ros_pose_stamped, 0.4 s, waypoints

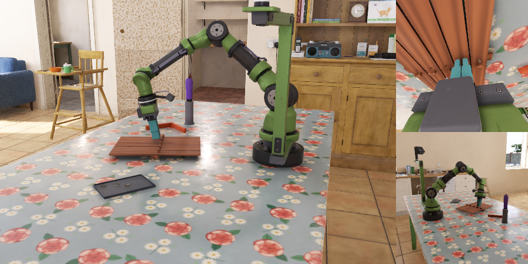R 450 17 43, -19 -7 -98, 35 -94 0, 6. Camera -163 1224 426, 33 -90 -27, -94 -35 0
pose: {position: {x: 0.4504, y: 0.0169, z: 0.0427}, orientation: {x: 0.979, y: 0.179, z: -0.099, w: 0.017}}
gripper: {position: 0.0061}

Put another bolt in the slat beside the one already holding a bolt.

pose: {position: {x: 0.4512, y: 0.0177, z: 0.0350}, orientation: {x: 0.979, y: 0.179, z: -0.099, w: 0.017}}
gripper: {position: 0.0058}
